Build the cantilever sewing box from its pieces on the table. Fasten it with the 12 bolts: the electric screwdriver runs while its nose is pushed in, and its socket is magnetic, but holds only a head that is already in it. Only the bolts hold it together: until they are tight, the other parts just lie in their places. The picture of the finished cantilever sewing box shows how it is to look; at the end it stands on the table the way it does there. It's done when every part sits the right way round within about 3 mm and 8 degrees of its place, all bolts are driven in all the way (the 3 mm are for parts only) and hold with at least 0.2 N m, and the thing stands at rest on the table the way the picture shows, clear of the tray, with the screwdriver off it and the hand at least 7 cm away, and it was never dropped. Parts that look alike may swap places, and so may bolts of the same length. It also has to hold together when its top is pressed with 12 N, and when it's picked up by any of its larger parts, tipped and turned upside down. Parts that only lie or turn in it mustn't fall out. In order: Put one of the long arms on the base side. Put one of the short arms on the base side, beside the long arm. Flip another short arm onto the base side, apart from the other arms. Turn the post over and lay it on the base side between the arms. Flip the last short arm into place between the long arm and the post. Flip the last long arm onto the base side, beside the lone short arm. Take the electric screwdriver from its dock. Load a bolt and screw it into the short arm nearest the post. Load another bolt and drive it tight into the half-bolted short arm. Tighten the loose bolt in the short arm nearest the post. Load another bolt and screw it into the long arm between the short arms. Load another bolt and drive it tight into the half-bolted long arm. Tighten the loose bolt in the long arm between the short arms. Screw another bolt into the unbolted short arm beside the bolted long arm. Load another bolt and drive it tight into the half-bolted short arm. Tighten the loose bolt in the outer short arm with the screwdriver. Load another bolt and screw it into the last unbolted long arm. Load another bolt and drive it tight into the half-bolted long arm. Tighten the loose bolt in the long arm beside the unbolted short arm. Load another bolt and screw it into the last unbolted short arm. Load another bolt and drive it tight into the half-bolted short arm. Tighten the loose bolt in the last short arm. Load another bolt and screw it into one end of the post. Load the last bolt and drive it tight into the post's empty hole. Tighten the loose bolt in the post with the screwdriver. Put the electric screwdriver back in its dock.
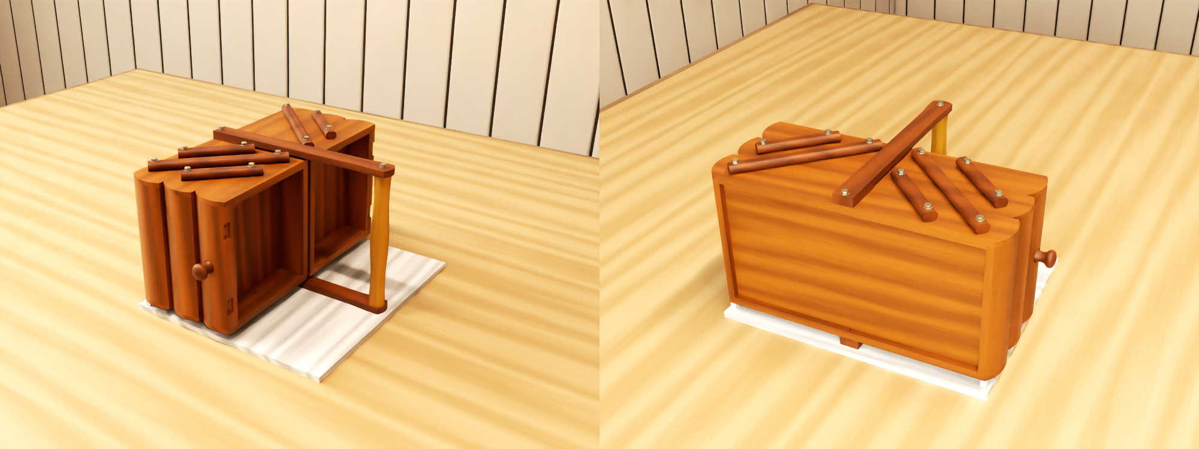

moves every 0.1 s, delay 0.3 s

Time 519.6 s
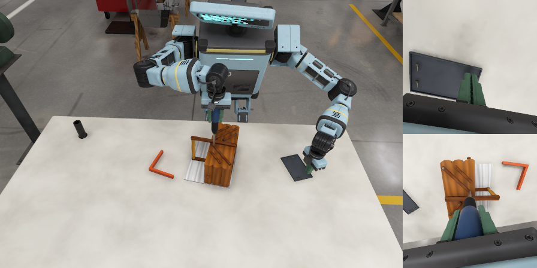C546 R510688455500600499400500504034e441650486 L623761443500600500527500404002e662690508

hold
hold
hold
hold
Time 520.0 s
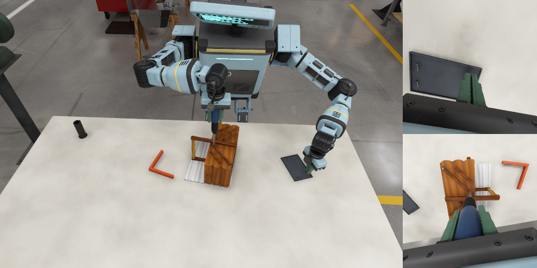C546 R510688455500600500400500505034e441650486 L623761443500600500527500404002e662690508

hold
hold
hold
hold
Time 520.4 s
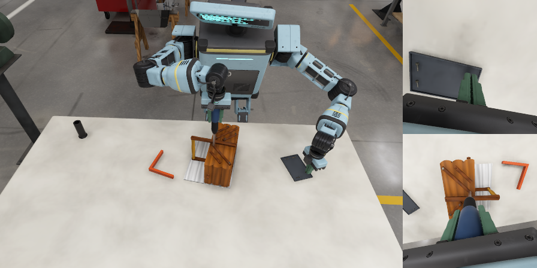C546 R510688455500600500400500505034e441650486 L623761443500600500527500404002e662690508

hold
hold
R500502500
R500499500
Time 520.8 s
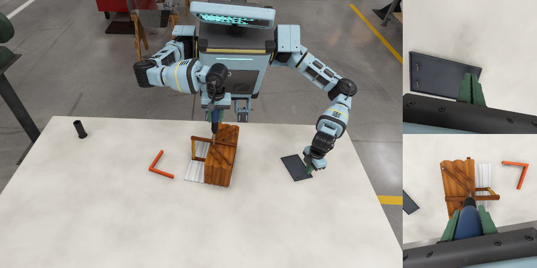C546 R510688455500600500400500505034e441650486 L623761443500600500527500404002e662690508

R500494499
R500490499e501490501
R503485496e504481502
R506484491
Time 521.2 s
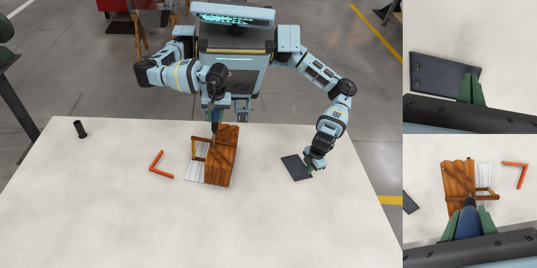C546 R510688455500600500400500505034e441650486 L623761443500600500527500404002e662690508

R512486480
R517492470
R520493466e534493492
R521496467
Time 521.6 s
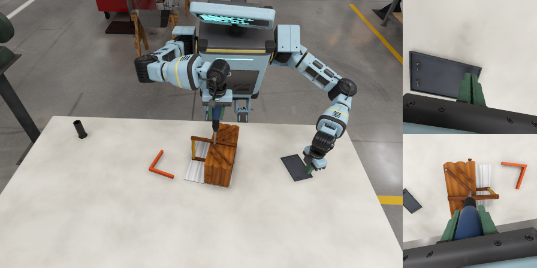C546 R511683453500600500400500505034e443644486 L623760442500600500527500404002e662689508

R519498471
R516503475
R512503480
R509506485
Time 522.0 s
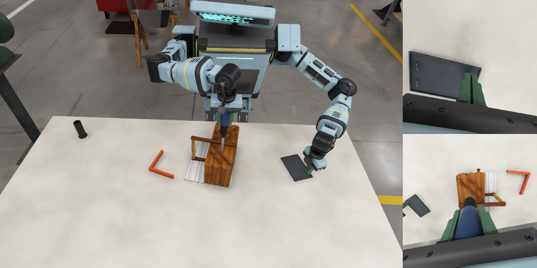C546 R519679440500600500400500505034e457642483 L623760442500600500527500404002e662689508

R506509490
R503510495
R501506499
R500502500
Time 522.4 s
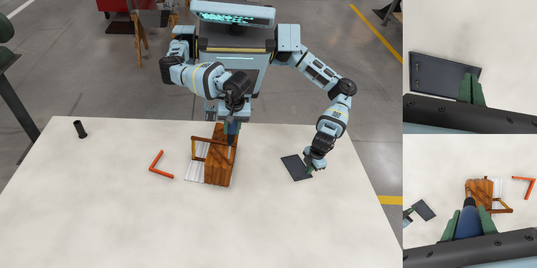C546 R525682431500600500400500505034e468643481 L623761443500600500527500404002e662689508

hold
hold
hold
hold
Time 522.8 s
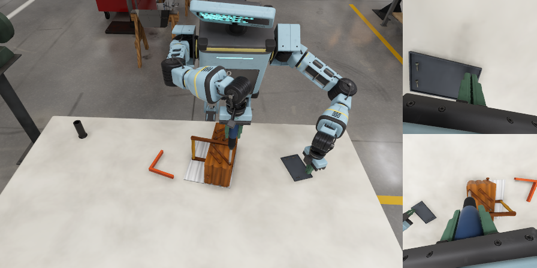C546 R525685429500600500400500505034e469645480 L623761443500600500527500404002e662689508

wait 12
R500500501
R501501501
R501501500
R500501500
R500502500
R500502500
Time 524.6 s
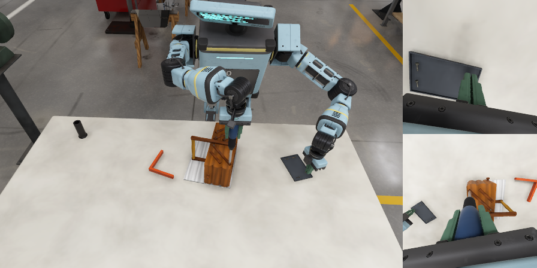C546 R526685430500600500400500505034e469645480 L623761443500600500527500404002e662689508

R500501500
R500502500
R500499500
hold
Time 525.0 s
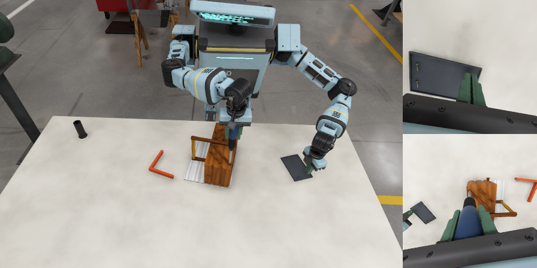C546 R526686429500600500400500505034e469646480 L623761443500600500527500404002e662689508

hold
hold
hold
hold
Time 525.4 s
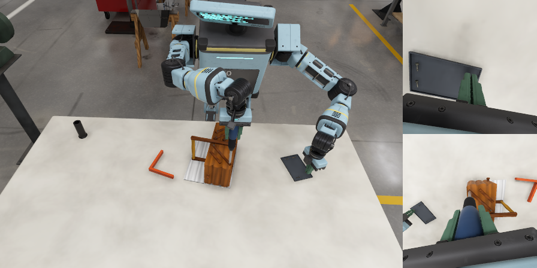C546 R526686429500600500400500505034e469646480 L623761443500600500527500404002e662689508

hold
hold
hold
R500500500
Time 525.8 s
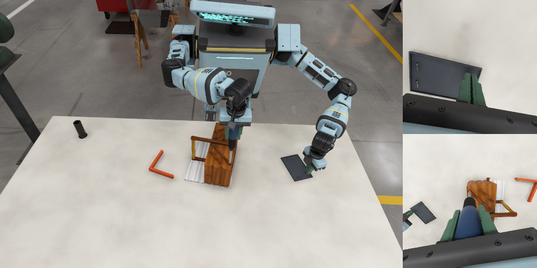C546 R526686429500600500400500505034e469646480 L623761443500600500527500404002e662689508

R500501500
R500503500
R500504500
R500504500
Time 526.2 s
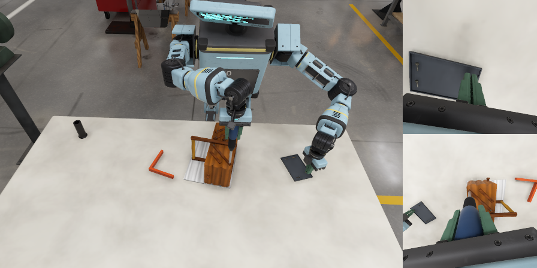C546 R526686429500600500400500505034e469646480 L623761443500600500527500404002e662689508

hold
hold
hold
hold
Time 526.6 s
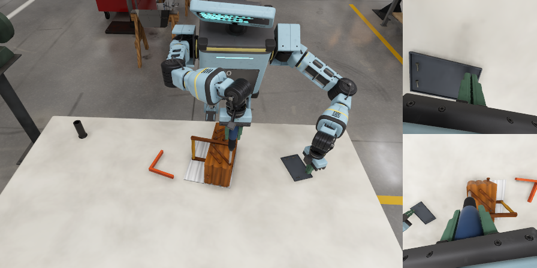C546 R526687429500600500400500505034e469646480 L623761443500600500527500404002e662689508

R500502500
hold
hold
hold
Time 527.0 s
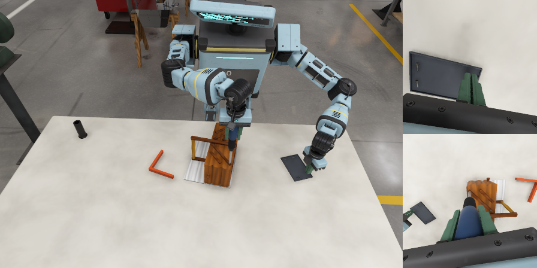C546 R526687429500600500400500505034e469646480 L623761443500600500527500404002e662689508

hold
hold
hold
R500503500
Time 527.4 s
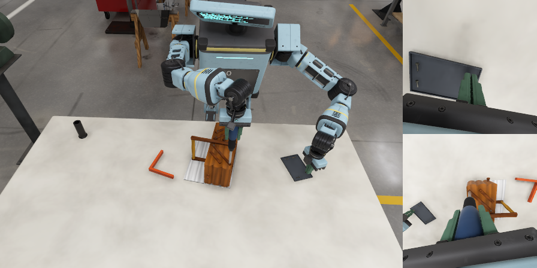C546 R526687429500600500400500505034e469646480 L623761443500600500527500404002e662689508

R500505500
hold
R501504500
hold
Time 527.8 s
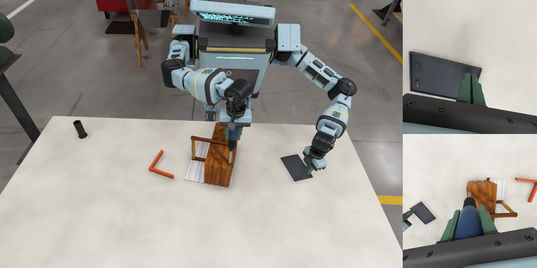C546 R526687429500600500400500505034e469646480 L623761443500600500527500404002e662689508

hold
R500504500
hold
hold
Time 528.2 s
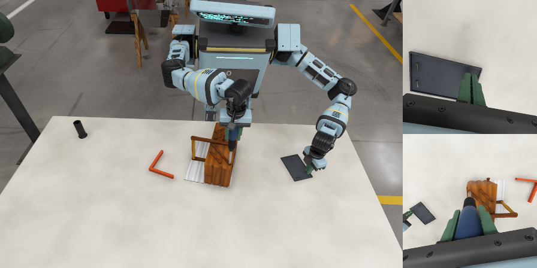C546 R526687430500600500400500505034e469646480 L623761443500600500527500404002e662689508

hold
hold
hold
R500504500
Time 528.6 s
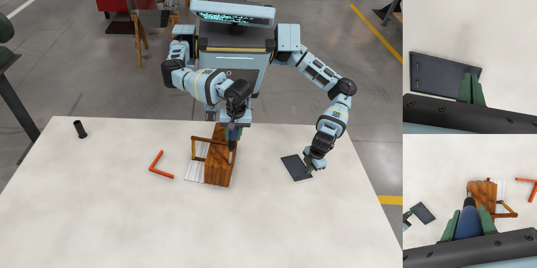C546 R526688430500600500400500505034e469647480 L623761443500600500527500404002e662689508

hold
hold
hold
hold
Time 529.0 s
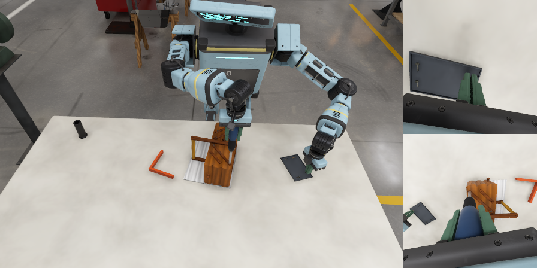C546 R526688430500600500400500505034e469647480 L623761443500600500527500404002e662689508

hold
R500504500
hold
hold
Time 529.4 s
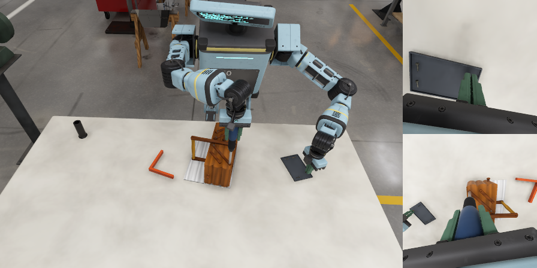C546 R526688430500600500400500505034e469647480 L623761443500600500527500404002e662689508

R500504500
hold
hold
hold
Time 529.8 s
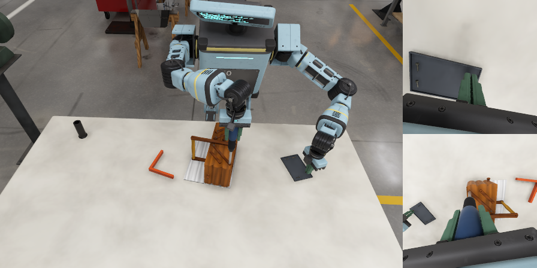C546 R526688430500600500400500505034e469647480 L623761443500600500527500404002e662689508

hold
R500504500
hold
hold
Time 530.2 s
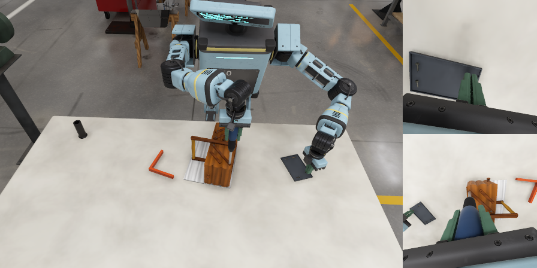C546 R526688430500600499400500504034e469647480 L623761443500600500527500404002e662689508

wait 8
R500503500 L500497500
R501500500 L498489503500501501500
R501497500 L496482506500502504500
R500494500 L492479512500504509500
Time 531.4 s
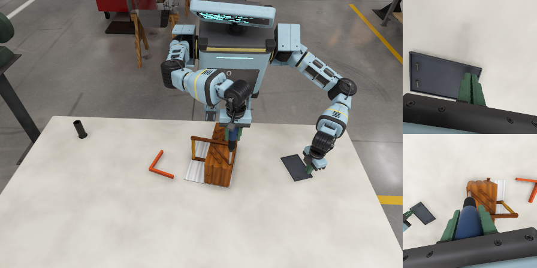C546 R526688430500600499400500505034e469647480 L623761443500600500527500404002e662689508

R502490502 L489479516500506513500
R506486506500500499500 L488480518500508515500
R513489513499500497500 L488482518500508516500
R521499521499500492500 L488485517500507516500
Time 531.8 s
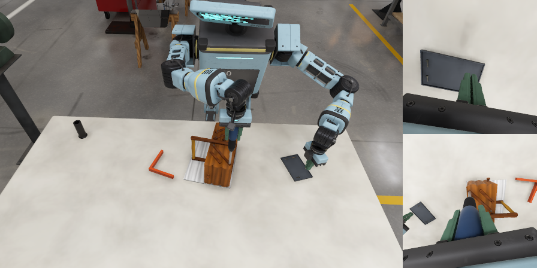C546 R526687429500600500400500505034e469647480 L621754445494600500524501403002e665687511

R528506527500500487500 L488485516499507516500
R531509529500500484500e482515499 L487485516498508516500
R531509528499500482500 L487485516497507516500
R529509527499500481500 L487484517497507515500
